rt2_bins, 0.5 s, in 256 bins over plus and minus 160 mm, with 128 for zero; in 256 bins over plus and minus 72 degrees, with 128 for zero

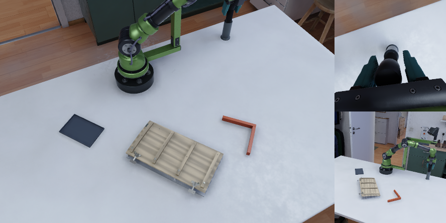R -61 514 154, -25 3 -97, 12 99 0, 51. Camera 854 -260 967, -53 26 -81, 45 90 0

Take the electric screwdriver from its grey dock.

0 128 128 127 128 128 128 224
